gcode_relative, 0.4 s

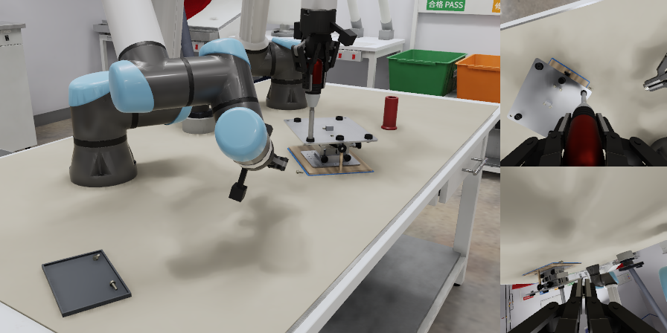R 425 -326 86, -39 81 -45, -92 -29 27, 3. L 444 -135 220, -2 1 -100, -24 -97 -1, 38. Camera 962 -1166 433, -52 78 -34, 83 56 0

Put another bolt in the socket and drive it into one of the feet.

T1 G91 G1 X6.2 Y55.3 Z-1.9 A12.5 B-8.9 C3.7 S0.0
T2 G91 G1 X0.0 Y0.0 Z0.0 A0.0 B0.0 C0.0 S28.0
